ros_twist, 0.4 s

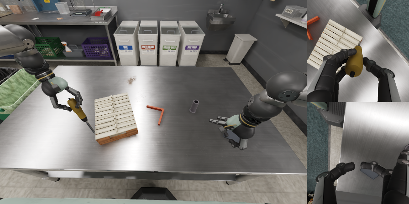R 371 -325 192, 0 0 -100, 95 31 0, 12, tips 0 -16 129, 23 101 131, 0 14 131, -23 103 129. L 489 390 260, -22 -33 -92, -71 70 -8, 30, tips 0 19 144, 23 -12 144, 0 -29 146, -23 -14 145. Base. Camera 134 2 702, 66 1 -75, 2 -100 0

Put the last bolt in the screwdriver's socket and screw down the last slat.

right_twist: {linear: {x: 0.000, y: 0.000, z: 0.000}, angular: {x: 0.00, y: 0.00, z: 0.00}}
right_gripper: {position: 0.012}
right_thumb: {thumb_x: 0.000, thumb_y: 0.000, thumb_z: 0.000}
right_index: {index_x: 0.000, index_y: 0.000, index_z: 0.000}
right_middle: {middle_x: 0.000, middle_y: 0.000, middle_z: 0.000}
right_ring: {ring_x: 0.000, ring_y: 0.000, ring_z: 0.000}
left_twist: {linear: {x: -0.020, y: -0.007, z: -0.004}, angular: {x: 0.00, y: 0.00, z: 0.00}}
left_gripper: {position: 0.015}
left_thumb: {thumb_x: 0.000, thumb_y: 0.000, thumb_z: 0.000}
left_index: {index_x: 0.000, index_y: 0.000, index_z: 0.000}
left_middle: {middle_x: 0.000, middle_y: 0.000, middle_z: 0.000}
left_ring: {ring_x: 0.000, ring_y: 0.000, ring_z: 0.000}
cmd_vel: {linear: {x: 0.000, y: 0.000}, angular: {z: 0.000}}
